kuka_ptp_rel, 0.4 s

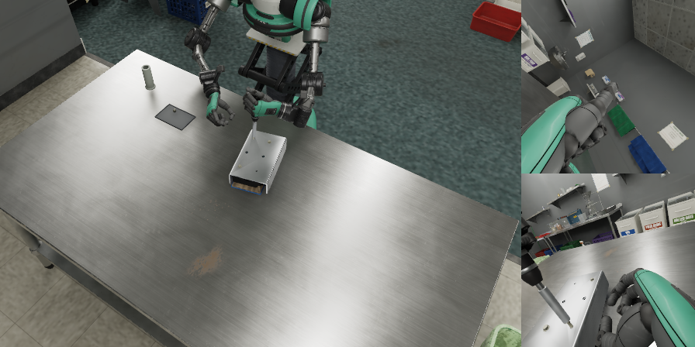R joints 60 10 -54 80 41 -32 66, 624 172 114, 1 86 -50, 99 6 12, 7, tips 17 31 106, 18 63 108, 7 44 74, -10 40 66, -21 39 60. L joints 49 19 15 74 111 -79 23, 604 238 304, -23 -94 26, -97 19 -16, 0, tips 67 -94 80, 22 -40 74, 5 -39 73, -11 -36 71, -27 -38 71. Torso joints 171. Base. Camera 1612 971 1349, -53 -35 -77, -55 83 -1

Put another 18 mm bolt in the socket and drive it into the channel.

R: PTP_REL {A1 0.03, A2 -0.04, A3 -0.02, A4 -0.08, A5 0.02, A6 0.02, A7 -0.02}
R: GRIP(7.0)
L: PTP_REL {A1 0.26, A2 0.43, A3 -0.30, A4 -0.24, A5 -0.36, A6 -0.46, A7 -0.62}
L: SET_ring({ring_x 0.2, ring_y 0.9, ring_z -0.8})
